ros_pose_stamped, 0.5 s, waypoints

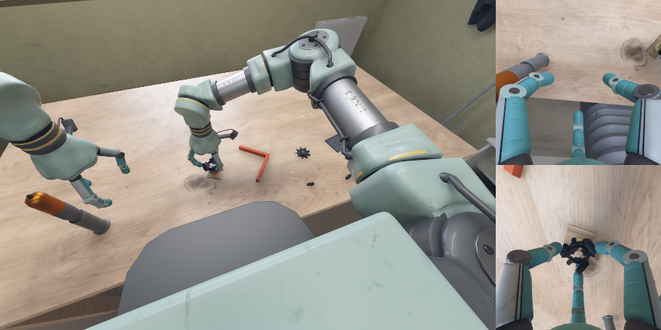R 480 -21 832, -1 0 -100, -80 60 1, 59, tips 0 -37 146, 33 18 146, -33 19 146. L 401 234 958, 1 0 -100, 59 -81 0, 84, tips 0 50 146, 43 -25 147, -43 -25 146. Base. Camera 95 -22 1332, 54 -19 -82, -33 -94 0
right_pose: {position: {x: 0.4800, y: -0.0206, z: 0.8318}, orientation: {x: 0.445, y: -0.895, z: 0.000, w: 0.006}}
right_gripper: {position: 0.0588}
right_thumb: {thumb_x: 0.0000, thumb_y: -0.0367, thumb_z: 0.1463}
right_index: {index_x: 0.0326, index_y: 0.0185, index_z: 0.1462}
right_middle: {middle_x: -0.0331, middle_y: 0.0188, middle_z: 0.1460}
left_pose: {position: {x: 0.4010, y: 0.2342, z: 0.9582}, orientation: {x: 0.950, y: 0.312, z: 0.003, w: 0.001}}
left_gripper: {position: 0.0838}
left_thumb: {thumb_x: 0.0000, thumb_y: 0.0501, thumb_z: 0.1462}
left_index: {index_x: 0.0433, index_y: -0.0249, index_z: 0.1466}
left_middle: {middle_x: -0.0429, middle_y: -0.0248, middle_z: 0.1464}
base: {forward: 0.0000, left: 0.0000, turn_left: 0.000}

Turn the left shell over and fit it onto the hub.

right_pose: {position: {x: 0.4802, y: -0.0212, z: 0.8208}, orientation: {x: 0.267, y: -0.964, z: 0.001, w: 0.008}}
right_gripper: {position: 0.0442}
right_thumb: {thumb_x: 0.0000, thumb_y: -0.0264, thumb_z: 0.1438}
right_index: {index_x: 0.0203, index_y: 0.0115, index_z: 0.1427}
right_middle: {middle_x: -0.0194, middle_y: 0.0100, middle_z: 0.1415}
left_pose: {position: {x: 0.4010, y: 0.2342, z: 0.9583}, orientation: {x: 0.950, y: 0.312, z: 0.003, w: 0.001}}
left_thumb: {thumb_x: 0.0000, thumb_y: 0.0494, thumb_z: 0.1462}
left_index: {index_x: 0.0435, index_y: -0.0251, index_z: 0.1466}
left_middle: {middle_x: -0.0437, middle_y: -0.0242, middle_z: 0.1464}
base: {forward: 0.0000, left: -0.0002, turn_left: 0.000}
